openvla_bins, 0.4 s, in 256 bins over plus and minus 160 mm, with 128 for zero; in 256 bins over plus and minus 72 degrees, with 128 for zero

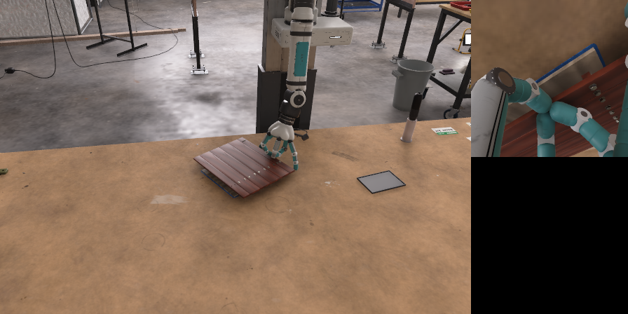R 147 2 1482, -31 90 30, -71 -1 -70, 2, tips 0 -10 131, 99 -32 139, 7 4 129, -8 5 129, -99 -32 139. Base. Camera 864, 0 -83 -56

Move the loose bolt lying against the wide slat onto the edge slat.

129 125 126 128 128 128 41 128 120 130 137 125 122 132 138 131 125 136 131 119 126 121 128 128 128
